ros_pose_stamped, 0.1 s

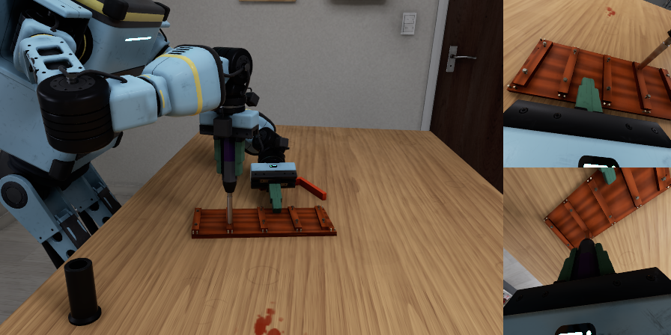R 437 -257 145, 0 0 -100, 98 -20 0, 30. L 532 -165 23, 17 -85 -50, -98 -19 -1, 0. Base. Camera 581 -1079 431, -11 94 -32, 99 12 1
right_pose: {position: {x: 0.4367, y: -0.2575, z: 0.1454}, orientation: {x: 0.776, y: 0.631, z: 0.002, w: 0.000}}
right_gripper: {position: 0.0296}
left_pose: {position: {x: 0.5322, y: -0.1653, z: 0.0229}, orientation: {x: 0.667, y: -0.551, z: 0.389, w: 0.316}}
left_gripper: {position: 0.0000}
base: {forward: 0.0000, left: 0.0000, turn_left: 0.000}

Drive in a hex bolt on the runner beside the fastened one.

right_pose: {position: {x: 0.4376, y: -0.2585, z: 0.1407}, orientation: {x: 0.776, y: 0.630, z: 0.000, w: -0.001}}
right_gripper: {position: 0.0000}
left_pose: {position: {x: 0.5309, y: -0.1628, z: 0.0073}, orientation: {x: 0.674, y: -0.556, z: 0.374, w: 0.309}}
left_gripper: {position: 0.0001}
